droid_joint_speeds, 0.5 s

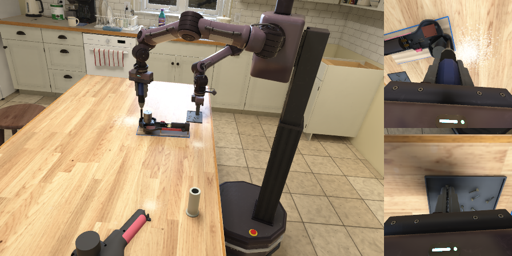R joints 58 27 -92 83 -69 -26 117, 423 -96 15, 0 0 -100, -42 91 0, 2. L joints 98 20 -126 55 -64 27 43, 632 217 199, 0 -5 -100, 100 8 0, 32. Torso joints 803. Base. Camera -20 1324 725, 27 -83 -48, -93 -36 9

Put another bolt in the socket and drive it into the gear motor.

[0.00, -0.01, 0.00, -0.01, 0.00, 0.01, -0.01, 1.00, -0.04, -0.02, -0.01, -0.05, 0.02, 0.01, -0.01, 1.00, -0.001, 0.000, 0.000, 0.000]
